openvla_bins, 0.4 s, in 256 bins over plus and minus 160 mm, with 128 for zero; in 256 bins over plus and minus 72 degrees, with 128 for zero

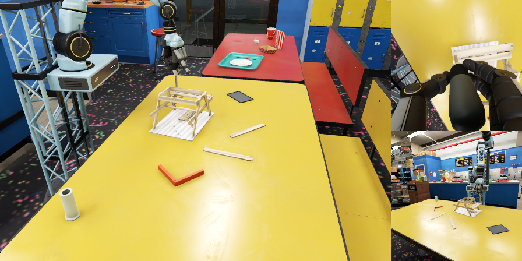R -114 -327 1567, 6 88 47, 84 21 -50, 23, tips 0 -20 175, 30 19 177, 0 26 178, -30 107 171. Base. Camera 729, -1 -87 -49

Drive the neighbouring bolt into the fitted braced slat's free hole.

128 128 128 128 128 128 14 128 128 128 128 128 128 128 128 128 128 128 128 128 128 128
